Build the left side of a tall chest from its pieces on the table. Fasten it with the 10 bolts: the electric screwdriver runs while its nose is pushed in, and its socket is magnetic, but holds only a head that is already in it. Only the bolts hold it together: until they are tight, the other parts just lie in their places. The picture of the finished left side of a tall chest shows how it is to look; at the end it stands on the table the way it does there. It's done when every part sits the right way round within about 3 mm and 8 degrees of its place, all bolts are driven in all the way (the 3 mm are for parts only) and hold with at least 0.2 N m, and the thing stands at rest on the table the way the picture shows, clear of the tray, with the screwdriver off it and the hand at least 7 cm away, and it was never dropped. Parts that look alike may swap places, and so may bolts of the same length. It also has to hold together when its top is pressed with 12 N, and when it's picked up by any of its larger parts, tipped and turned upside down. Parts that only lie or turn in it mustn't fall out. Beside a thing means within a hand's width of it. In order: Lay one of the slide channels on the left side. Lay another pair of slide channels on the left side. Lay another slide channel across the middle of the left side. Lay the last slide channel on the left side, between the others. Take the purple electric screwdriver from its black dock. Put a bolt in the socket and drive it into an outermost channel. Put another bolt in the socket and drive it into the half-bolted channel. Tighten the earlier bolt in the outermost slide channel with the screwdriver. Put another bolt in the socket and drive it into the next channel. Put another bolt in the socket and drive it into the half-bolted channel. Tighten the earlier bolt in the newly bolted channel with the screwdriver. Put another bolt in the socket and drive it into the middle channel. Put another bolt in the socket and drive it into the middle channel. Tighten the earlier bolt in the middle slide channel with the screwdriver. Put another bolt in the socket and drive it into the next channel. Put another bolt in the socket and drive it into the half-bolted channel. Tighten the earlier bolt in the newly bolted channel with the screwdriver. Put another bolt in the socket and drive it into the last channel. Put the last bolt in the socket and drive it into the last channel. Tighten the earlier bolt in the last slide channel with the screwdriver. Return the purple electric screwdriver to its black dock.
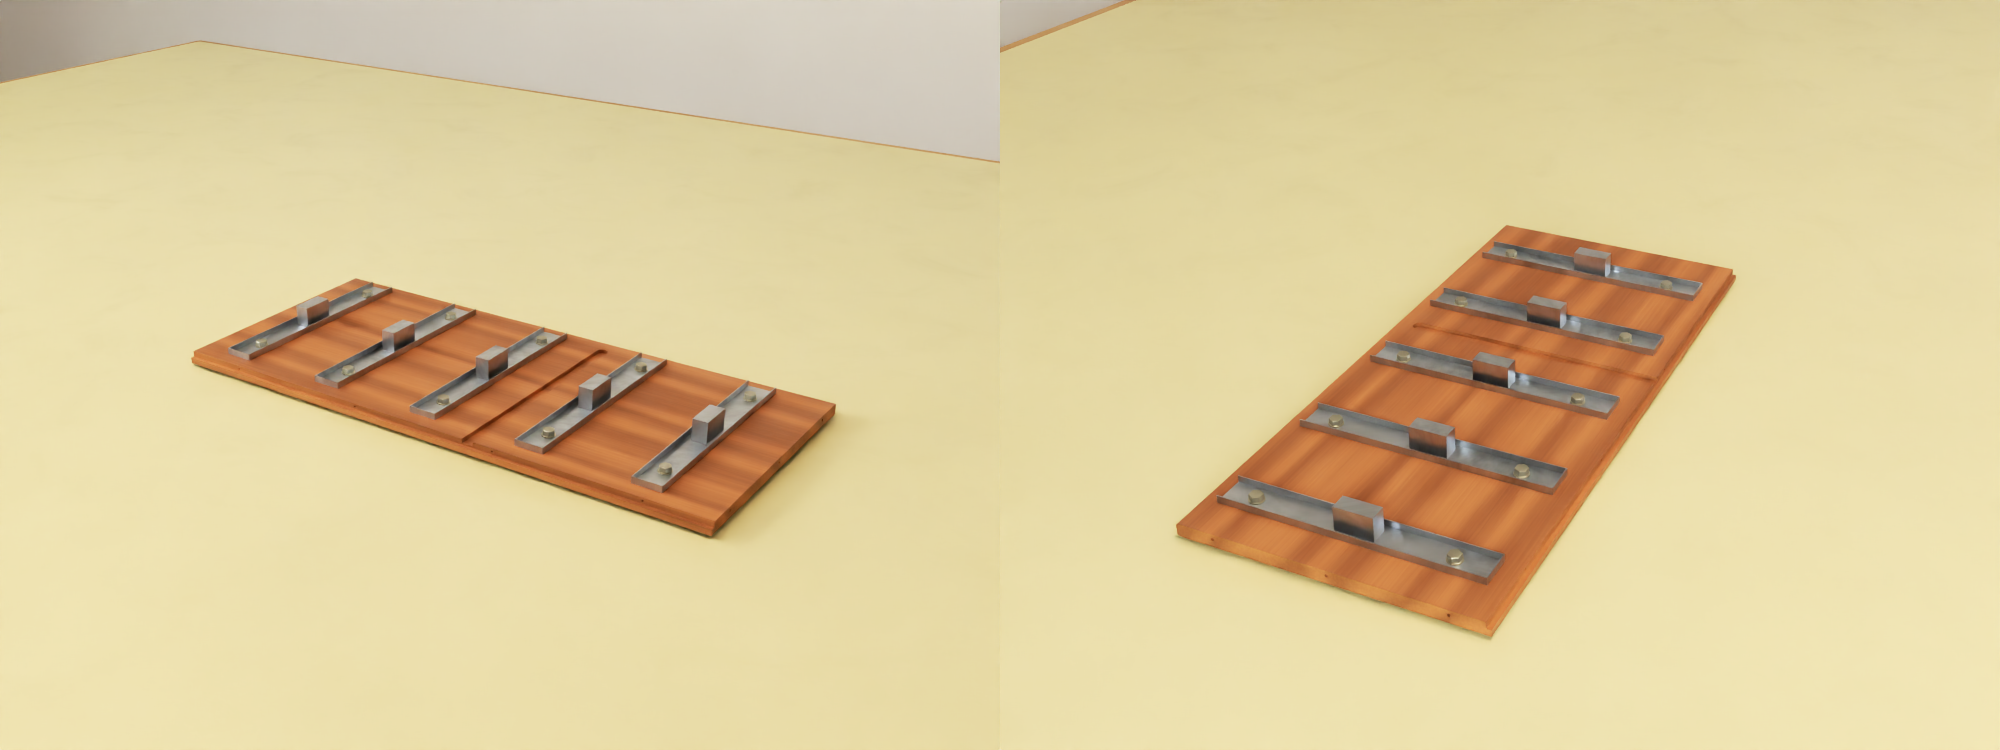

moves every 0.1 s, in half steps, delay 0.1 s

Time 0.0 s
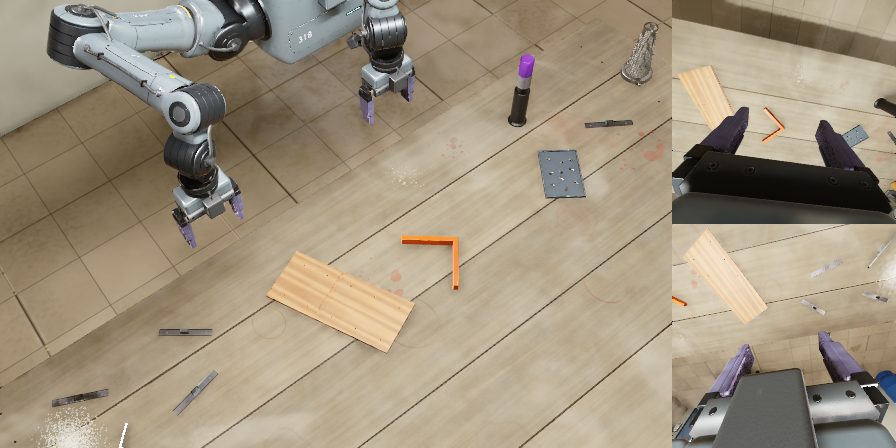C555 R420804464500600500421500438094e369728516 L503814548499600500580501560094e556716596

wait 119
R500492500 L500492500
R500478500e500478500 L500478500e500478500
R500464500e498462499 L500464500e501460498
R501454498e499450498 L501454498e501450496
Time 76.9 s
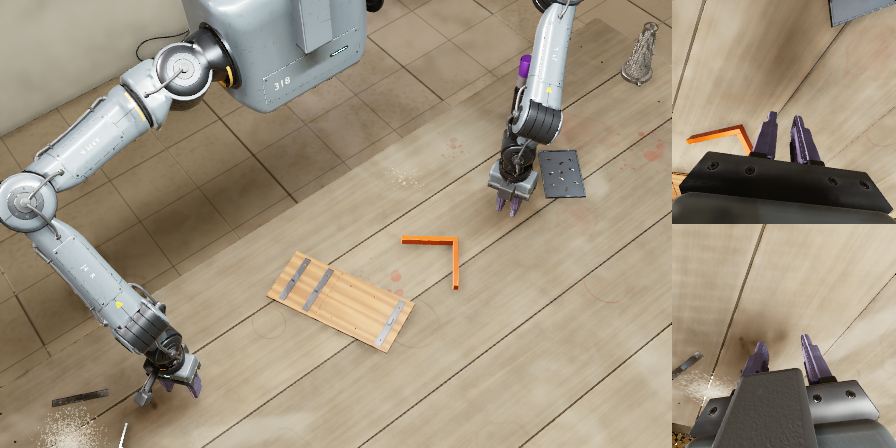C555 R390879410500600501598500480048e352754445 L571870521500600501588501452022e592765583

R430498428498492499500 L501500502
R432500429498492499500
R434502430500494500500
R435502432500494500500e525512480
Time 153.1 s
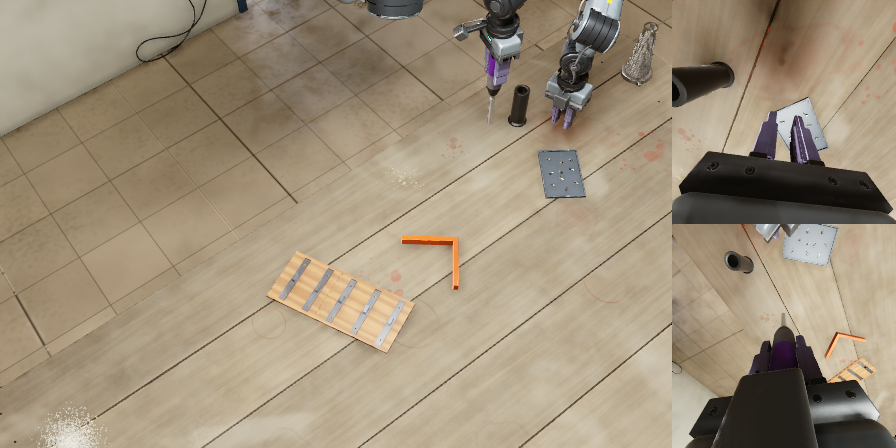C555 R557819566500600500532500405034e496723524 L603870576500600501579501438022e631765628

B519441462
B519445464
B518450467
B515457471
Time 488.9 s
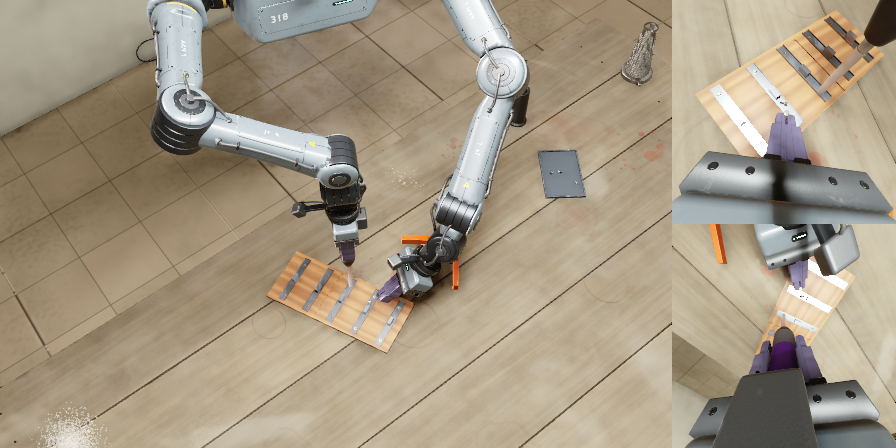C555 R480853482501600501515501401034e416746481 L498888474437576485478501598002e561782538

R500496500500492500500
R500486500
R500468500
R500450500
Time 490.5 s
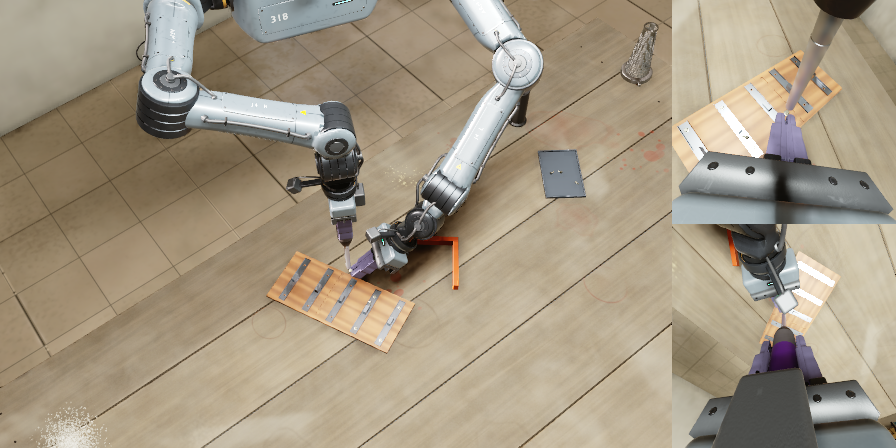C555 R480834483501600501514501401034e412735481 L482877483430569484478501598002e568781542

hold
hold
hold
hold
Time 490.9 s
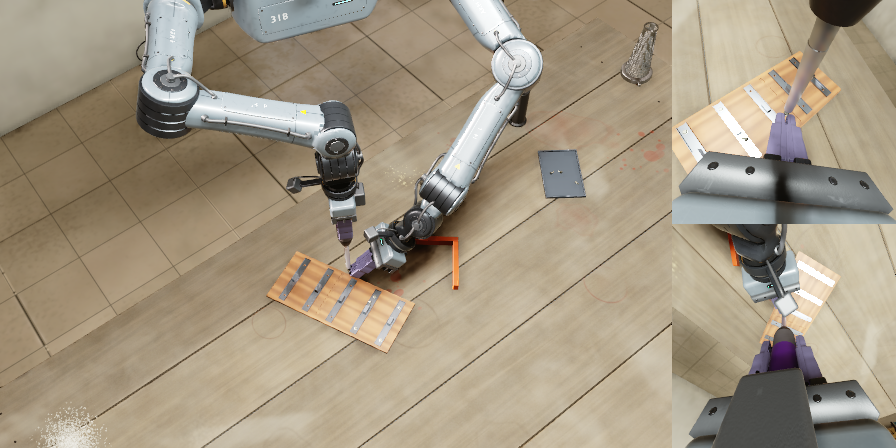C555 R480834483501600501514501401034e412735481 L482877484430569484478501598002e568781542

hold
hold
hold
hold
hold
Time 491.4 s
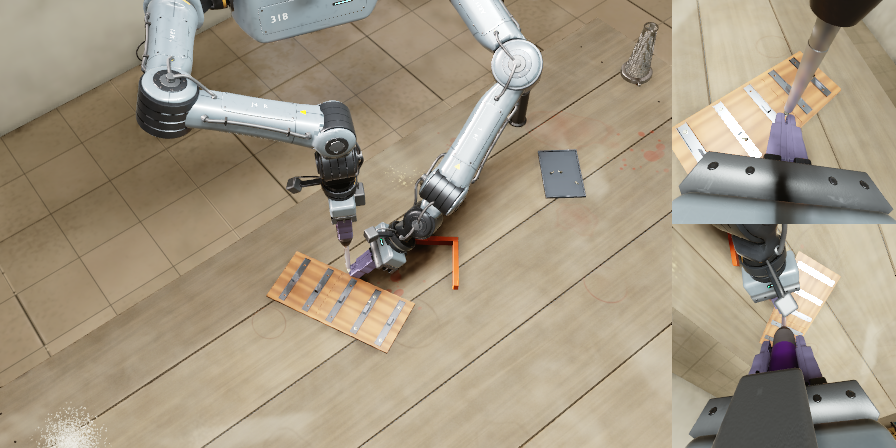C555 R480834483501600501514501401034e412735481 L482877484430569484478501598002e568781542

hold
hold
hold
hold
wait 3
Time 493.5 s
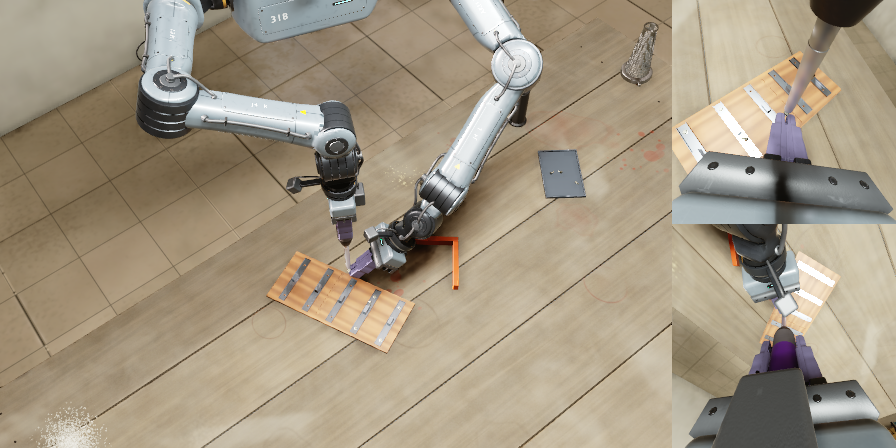C555 R480834483501600501514501401034e412735481 L482877483430569484478501598002e568781542

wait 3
L500494500
L500492500
L498490499
L498490499
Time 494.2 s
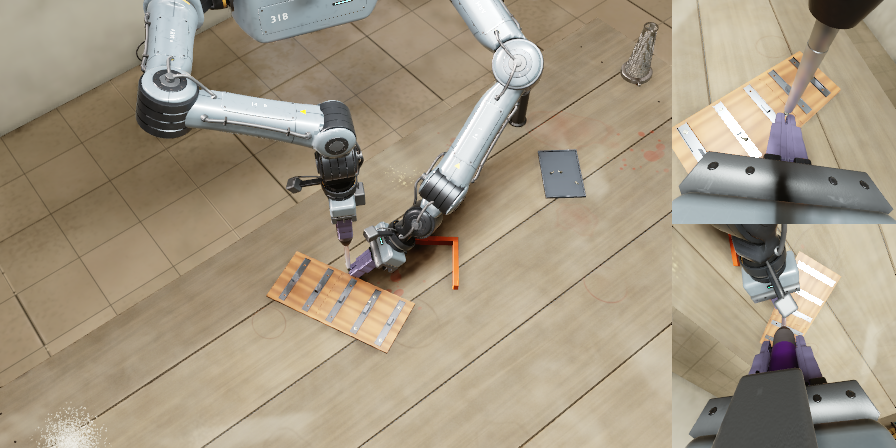C555 R480833483500600501514501401034e412735481 L482877484430570484478501598002e568781542

L501490498
L501490498
L498490499
L498490499
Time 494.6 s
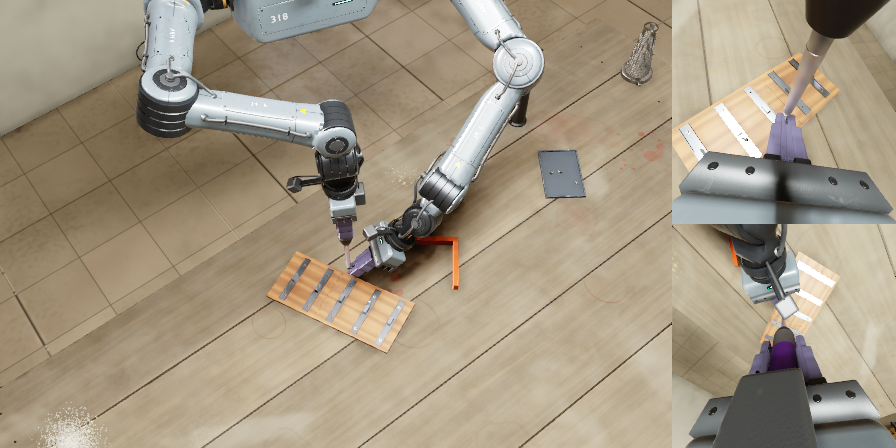C555 R480833483501600501514501401034e412735481 L482876484430570484478501598002e569780542

hold
hold
hold
hold
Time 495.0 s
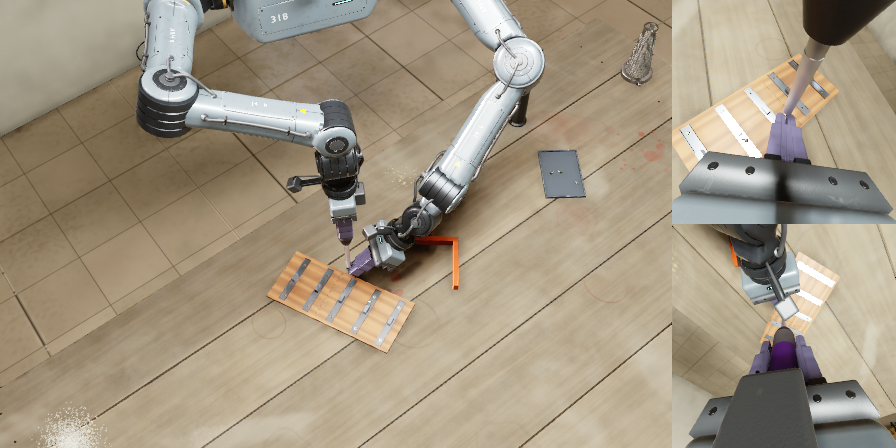C555 R480833483501600501514501401034e412735481 L482875484430570484478501598001e569780542

hold
hold
hold
hold
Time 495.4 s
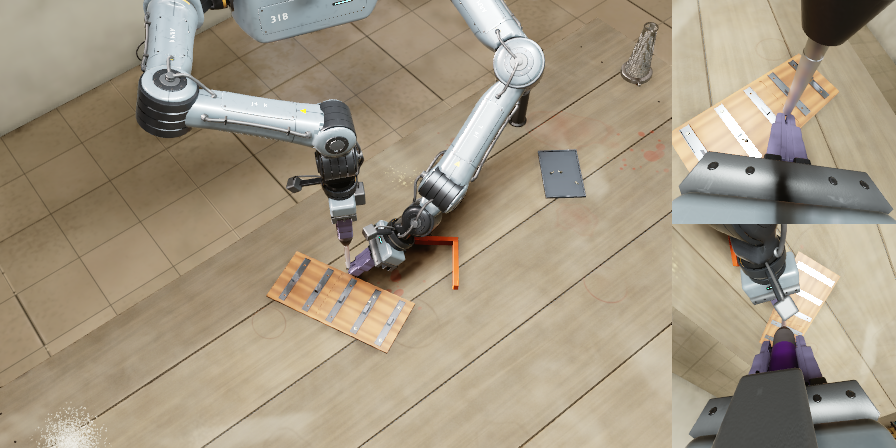C555 R480833483501600501514500401034e412735481 L482875484430570484478501598001e569780542

R500504500500496500500 L502498501
R500504500500464500500
R499506502500426500500e508482502 L500498500
R499504502500408500500
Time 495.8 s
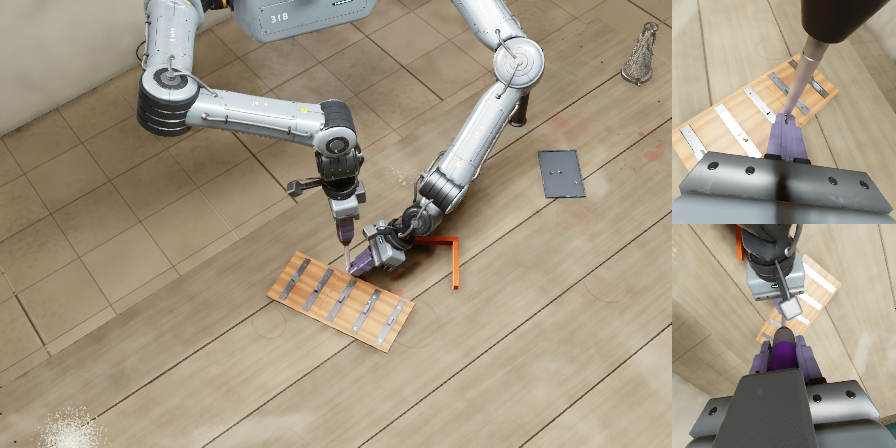C555 R480833483500600501541501409034e413733481 L482876484430569484478501598001e568780542

R500504500500404500500
R500504500500406500500e509480505
R500504500501404498500 Le504494499
R500504500501404498500 L502494499
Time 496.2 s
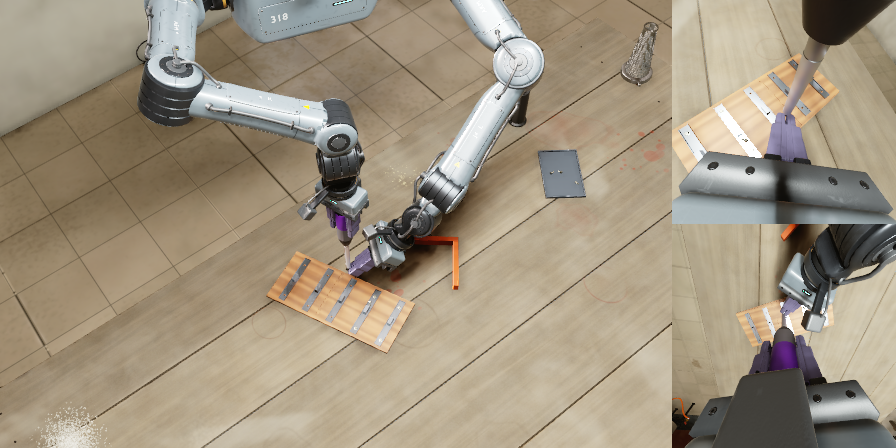C555 R481833483500600501592501460034e415728482 L482876484430569484478501598001e569780542

R500502500498404499500 L501494498
R500504500498404499500e514474508
R498504499500410500500
R498502499500442500500
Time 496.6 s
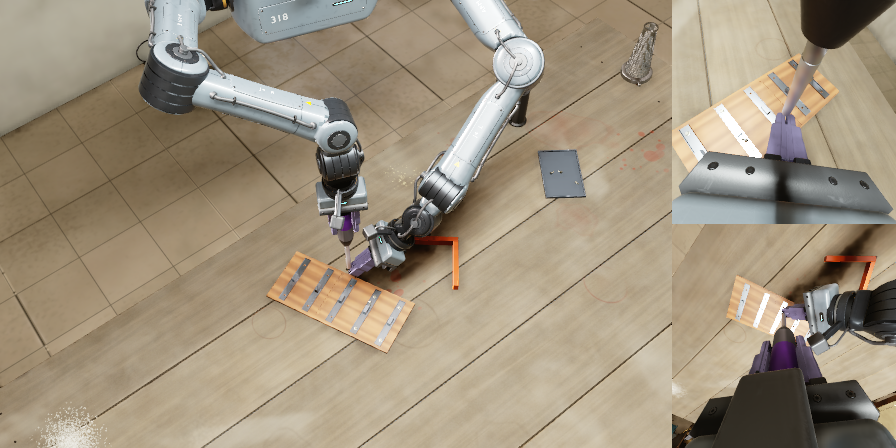C555 R481833483499600500595501530034e418723484 L482875484430569484479501598002e569780541

hold
R499502502502496501500
hold
hold
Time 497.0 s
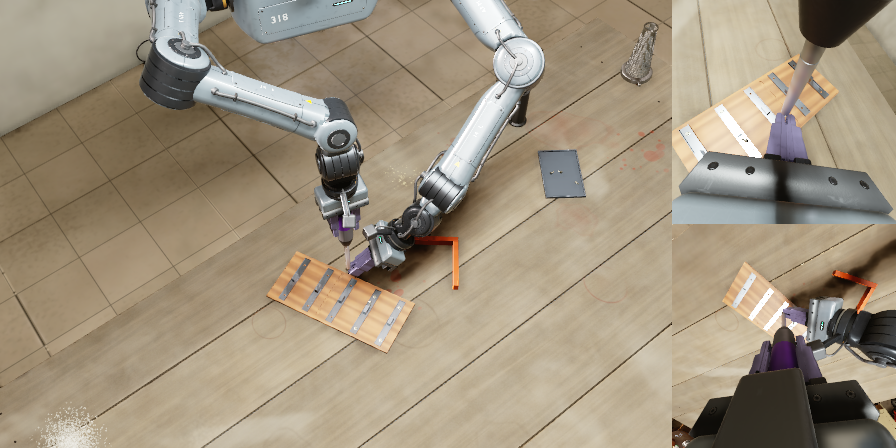C555 R481833484499600500592500539034e418722484 L482875484430569484479501598002e569779541

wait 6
L502500499
L502502499
hold
R499502502502514501500
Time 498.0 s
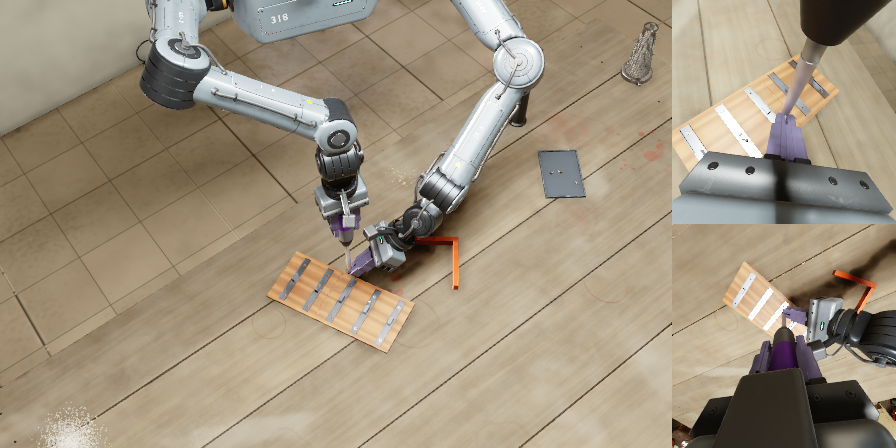C555 R481834484500600500592500539034e418722484 L482876484429569484479501598002e569780542

R500500500502552501500 L503496497
R500500500502584501500e492520493
R499502502502592501500 L501496498
R499502502504594501500 L500496500
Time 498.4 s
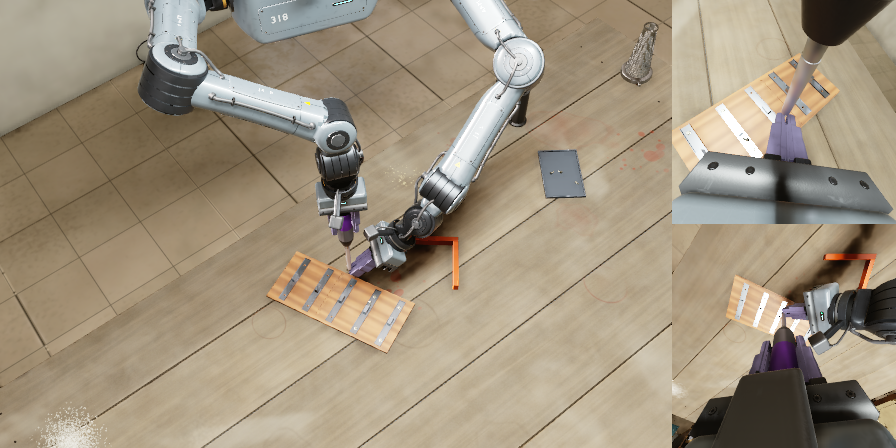C555 R481833483500600499599500485034e416726483 L482876483430569484479501598002e568779541

R499502502504594501500 L499496502
R500502500502594501500e493522496
R500502500502596501500 L501498498
R502500499501596498500
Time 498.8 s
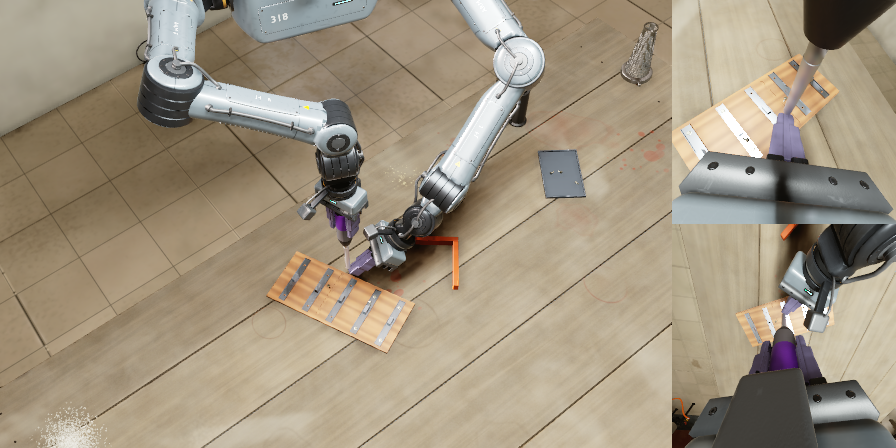C555 R481834483499600500571501429034e414732482 L482875483430569484478501598000e569779542

R500498500500482500500e502494501 L500500500
hold
hold
hold
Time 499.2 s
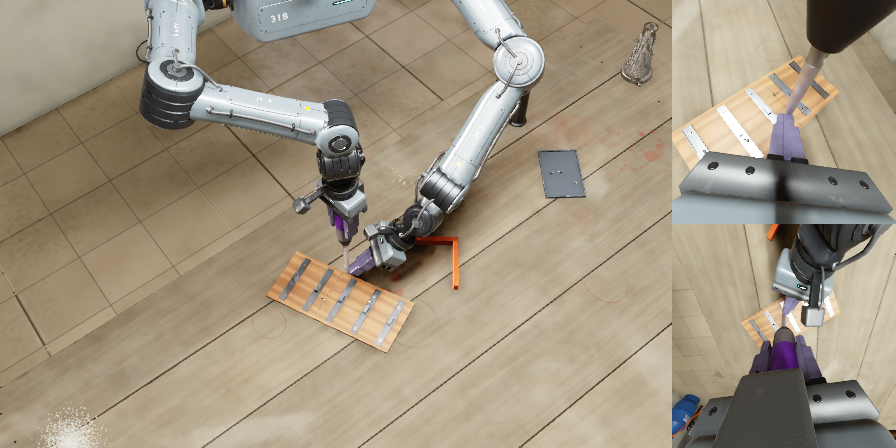C555 R480834483499600501570501428034e415731482 L482875483429569484478501598000e569779542

hold
hold
hold
hold
hold
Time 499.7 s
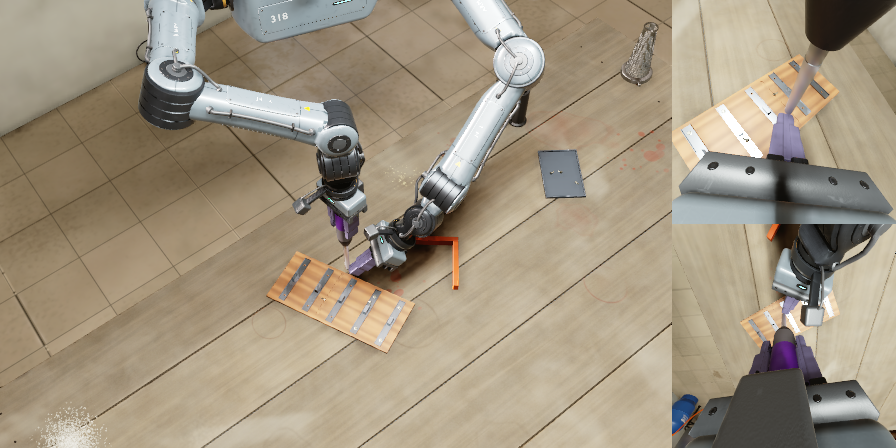C555 R481834483499600501570501428034e415731482 L482875483429569484478501598000e569779542

hold
hold
hold
hold
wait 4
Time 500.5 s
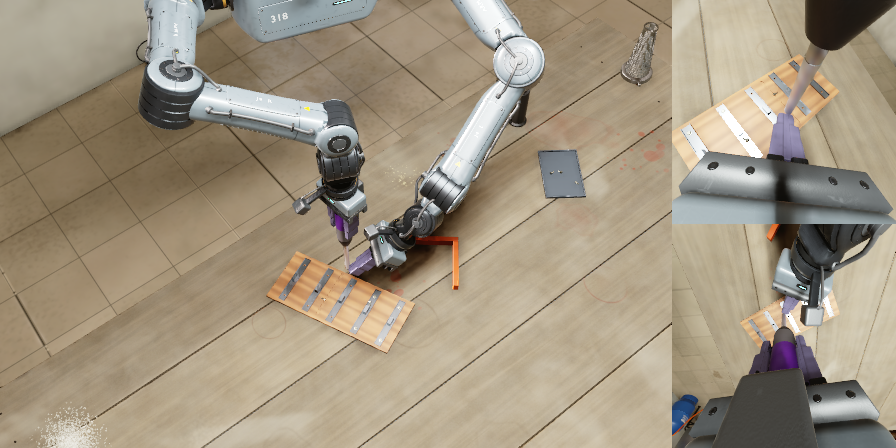C555 R480834483499600501569501428034e415731482 L482875483429569484478501598000e569779542

hold
hold
hold
hold
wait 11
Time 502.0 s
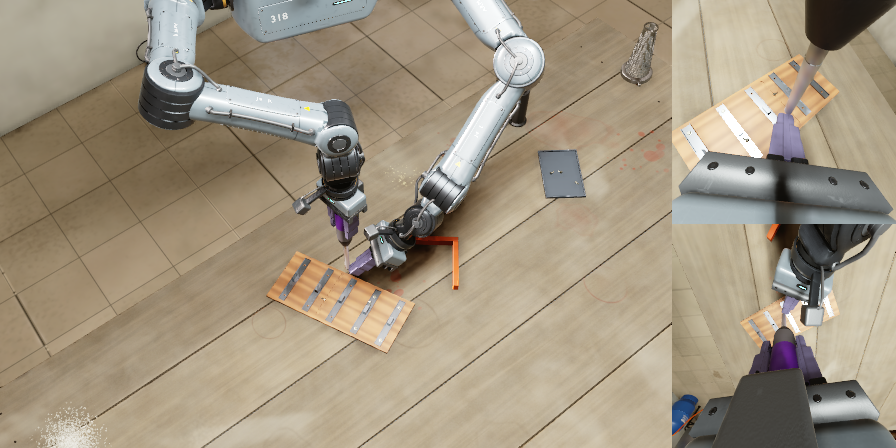C555 R480834483499600501569501428034e415731482 L482875483429569484478501598000e569779542

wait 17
L500500500500500500514
L500500500500500500510
hold
hold
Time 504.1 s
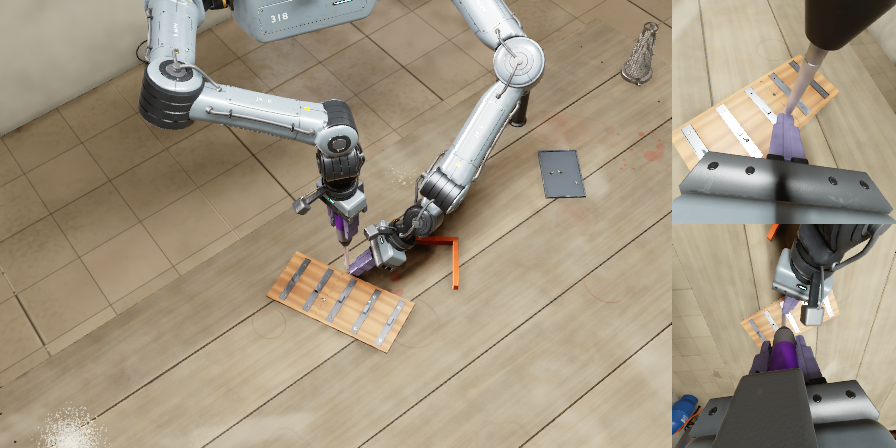C555 R480834483499600501569501428034e415731482 L482875483429569484478501598009e569779542

hold
hold
L506500500
L516498503
L534496510501500498500
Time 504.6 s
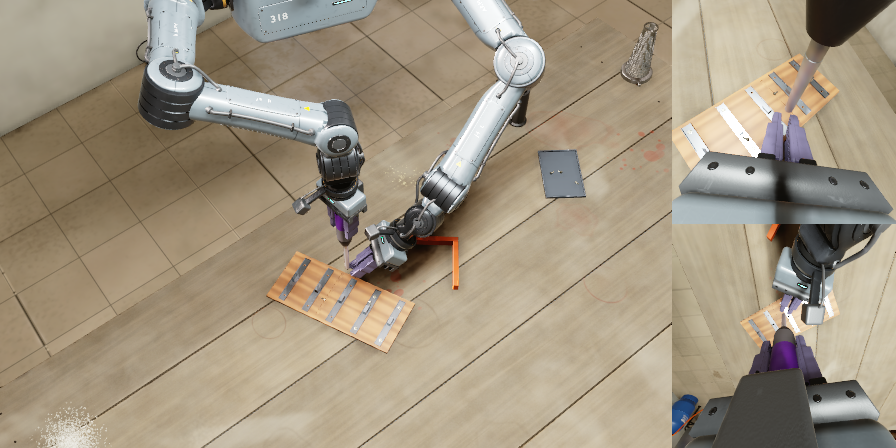C555 R480834483499600501569501428034e415731482 L484875484429569484478501598010e570779542

L558496522502500494500
R499500496500504500500 L577498534505498489503
R494504486500512500500 L586502547510498482500
R485510468500528500500 L588506556513498479500
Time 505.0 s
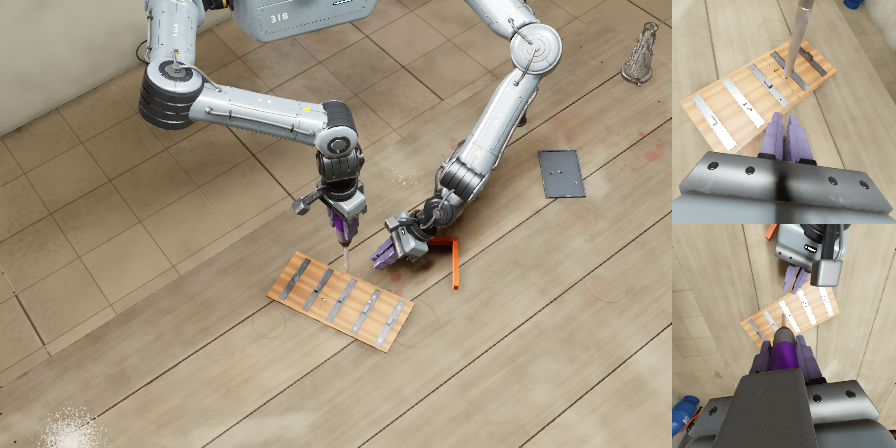C555 R480834482499600501566501425034e414732482 L500875491436575486477499597010e579773548

R475518446499546498500 L588508560514498475500
R470526434499556498500 L587508564514498473496
R468528434500558500500 L587506564513496472500
R473532444500550500500 L590504563513496472500
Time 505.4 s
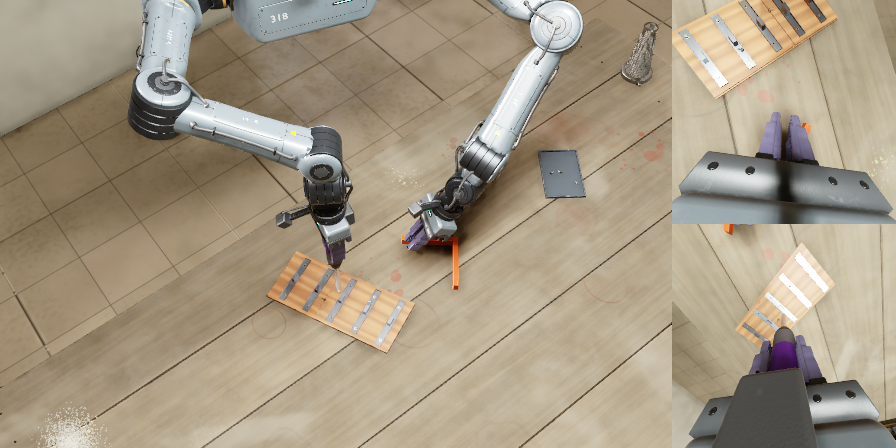C555 R472841467500600501527500404034e408738481 L522876507455589493473494596013e588765554

R481538461498534499500 L592504563513496472505
R488540478498520499500e498522499 L590504561513496472500
R494534492500510500500 L592504563513496472500
R499520498 L592502563513496472500
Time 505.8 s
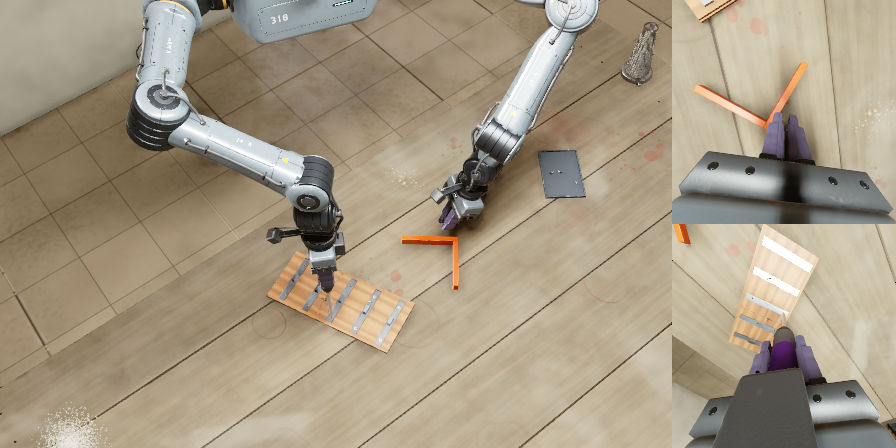C555 R470849463501600500514500401034e407743480 L540877519472596499469492595008e595760562

R501506498 L590502561511496472500e517486532
L590504561511496472500e516498538
L590504563511496472500e517504541
L590504563511496472500
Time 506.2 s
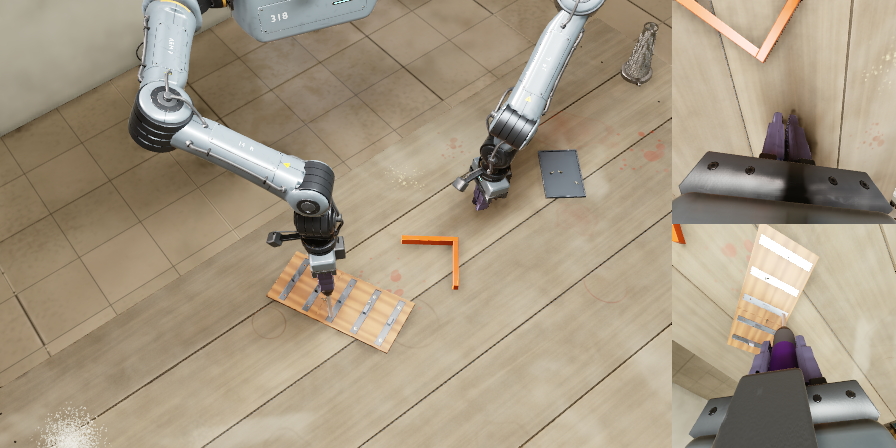C555 R470850462501600500514500401034e407744480 L561878532493600506464492593008e599758571

L589502565511496472500
L590500561509496471500
L590502561509496469500e511506539
L590502561507496469500
